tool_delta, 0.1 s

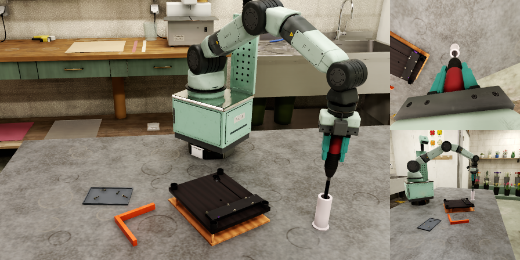R 374 473 905, 0 100 1, 97 0 -23, 34. Camera 712, 0 40 92, 100 0 0

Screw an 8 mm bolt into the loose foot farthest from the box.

R500500466500500500466
